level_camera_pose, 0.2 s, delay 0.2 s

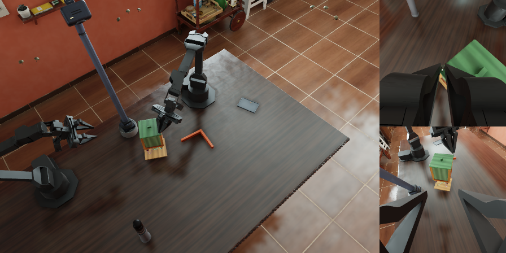R -452 993 671, 71 63 33, 42 -1 -91, 50. L -172 1091 741, -37 78 -51, -83 -3 55, 6. Camera 1317, -3 82 57, 100 3 0
R387748418571563533542499409050 L457773435463578449417497555006

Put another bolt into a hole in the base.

R387748418571563533542499409051 L457773436463578450417497556002
